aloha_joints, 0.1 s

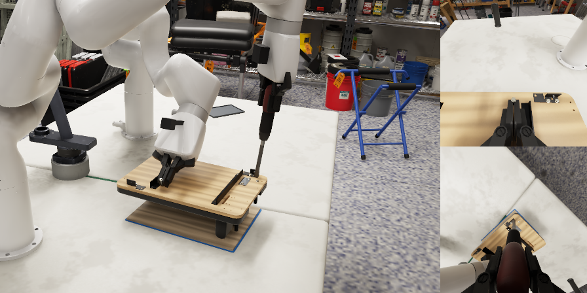R joints 7 29 38 72 -17 90 5, 538 -13 294, -7 -5 -100, 62 -78 0, 34. L joints 101 20 -53 132 103 48 -129, 336 -135 121, -10 -78 -62, -99 13 -1, 2. Camera 670 -1010 610, -22 89 -40, 96 26 5
[1.760, 0.350, -0.930, 2.296, 1.797, 0.846, -2.249, 0.02, 0.128, 0.507, 0.668, 1.255, -0.296, 1.568, 0.093, 0.38]

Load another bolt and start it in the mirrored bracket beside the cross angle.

[1.757, 0.361, -0.925, 2.296, 1.803, 0.848, -2.251, 0.00, 0.116, 0.501, 0.671, 1.269, -0.286, 1.545, 0.088, 0.00]
